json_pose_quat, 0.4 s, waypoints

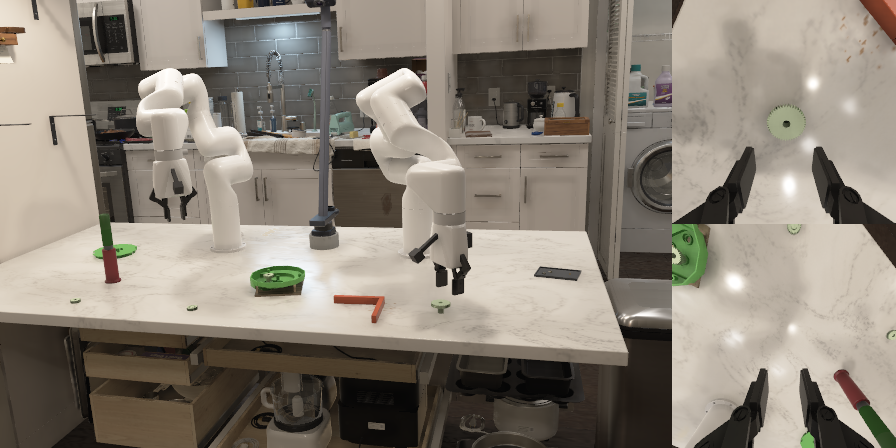R 440 -298 219, 0 1 -100, 64 -77 0, 33. L 533 480 75, 0 0 -100, -76 -65 0, 59. Camera 2055 645 603, -93 -27 -24, -27 96 -5
{"right": {"position": [0.440, -0.298, 0.219], "rotation": [0.002, -0.940, -0.340, -0.003], "gripper": 0.033}, "left": {"position": [0.533, 0.480, 0.075], "rotation": [0.002, 0.909, -0.417, 0.000], "gripper": 0.059}}

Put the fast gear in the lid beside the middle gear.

{"left": {"position": [0.544, 0.462, 0.045], "rotation": [0.002, 0.915, -0.403, -0.001], "gripper": 0.055}}
